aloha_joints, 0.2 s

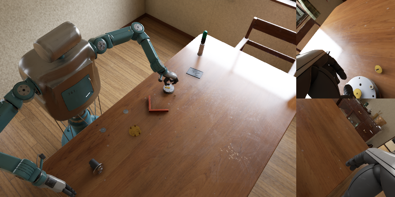R joints 64 79 -54 104 82 -56 3, 518 -404 933, 0 0 -100, 94 34 0, 96, tips 15 -12 123, 21 106 124, 4 106 125. L joints 38 84 -51 107 38 -66 95, 447 536 815, 2 -2 -100, -56 -83 0, 6, tips 18 -32 106, 18 -62 108, 6 -44 74. Torso joints 254. Base. Camera 1015 -385 2031, -40 47 -79, 76 65 1
[0.661, 1.465, -0.896, 1.864, 0.661, -1.148, 1.661, 0.07, 0.018, -0.032, 0.106, 0.018, -0.062, 0.108, 0.006, -0.044, 0.074, 1.118, 1.381, -0.938, 1.809, 1.432, -0.970, 0.058, 1.00, 0.015, -0.012, 0.123, 0.021, 0.106, 0.124, 0.004, 0.106, 0.125, 0.254, 0.000, 0.000, 0.000]

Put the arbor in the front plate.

[0.660, 1.465, -0.897, 1.859, 0.663, -1.141, 1.659, 0.07, 0.018, -0.031, 0.106, 0.018, -0.063, 0.108, 0.006, -0.043, 0.074, 1.121, 1.379, -0.938, 1.813, 1.426, -0.975, 0.065, 1.00, 0.015, -0.012, 0.123, 0.021, 0.106, 0.124, 0.004, 0.106, 0.125, 0.254, 0.000, 0.004, 0.000]
